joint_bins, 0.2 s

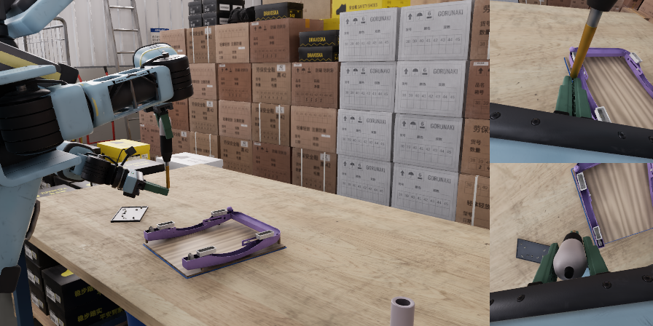R joints 123 -4 -88 68 87 -95 87, 542 69 303, 20 -5 -98, -28 -96 -1, 35. L joints 79 44 -90 118 -10 -47 -99, 528 77 127, 80 -46 -39, -50 -87 0, 2. Torso joints 441. Base. Camera -234 -1089 514, 67 71 -22, 72 -69 -2

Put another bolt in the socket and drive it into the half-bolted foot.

128 119 128 112 128 115 183 0 129 128 128 128 129 128 128 0 127 128 128 128
